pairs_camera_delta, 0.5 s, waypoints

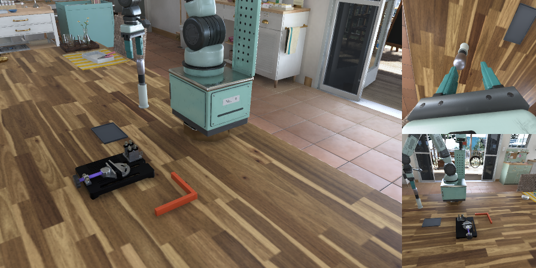R -282 -343 1390, 0 88 47, -49 41 -77, 54. Camera 613, 1 -88 -47

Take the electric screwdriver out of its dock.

position x=+16 y=-13 z=+12 rotation rx=+0.3 ry=+6.6 rz=+4.0
